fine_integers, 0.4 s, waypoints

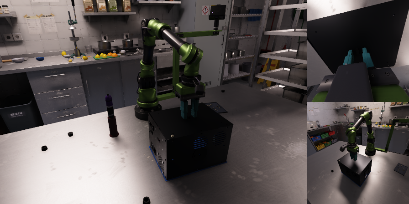R 416 -7 200, 0 0 -100, 14 99 0, 30. Camera 886 -369 524, -83 38 -42, 43 90 -3
41630,-688,20045,2273,31294,66,2994

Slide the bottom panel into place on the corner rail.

41619,-679,19511,2334,31290,61,0
